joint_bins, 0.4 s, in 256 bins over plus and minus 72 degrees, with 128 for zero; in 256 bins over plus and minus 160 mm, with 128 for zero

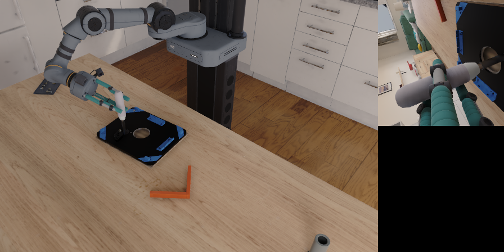R joints 14 2 73 69 11 120 -130, 554 102 914, -32 90 -28, 55 -6 -83, 45. Torso joints 730. Base. Camera 1131 963 1651, -57 -52 -64, -67 74 0

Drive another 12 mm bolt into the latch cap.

128 128 128 128 128 128 128 60 128 128 128 128
